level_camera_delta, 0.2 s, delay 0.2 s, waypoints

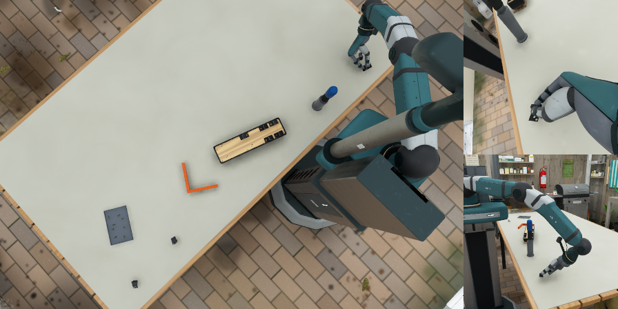R 588 1352 543, 57 48 -67, -75 63 -18, 0, tips 15 36 124, 17 55 126, 7 44 67. Base. Camera 1386, 1 99 11, 100 -1 0

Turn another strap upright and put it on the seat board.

R504510502501489510501t501505499i501495497m500500500 B501500500
